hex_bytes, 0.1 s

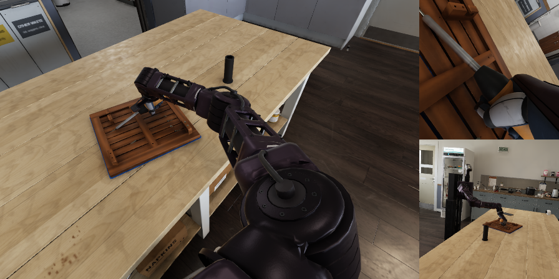R -199 520 569, 26 96 6, -65 13 75, 0, tips 31 50 88, 17 31 69, 5 25 65, -7 21 62, -18 23 63. Base. Head -51 50. Camera 1300, 0 77 64, 100 0 0

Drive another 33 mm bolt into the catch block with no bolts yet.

8178047FA7F38017F4FFF800800800800800800800800800800800800800800800800800800800800
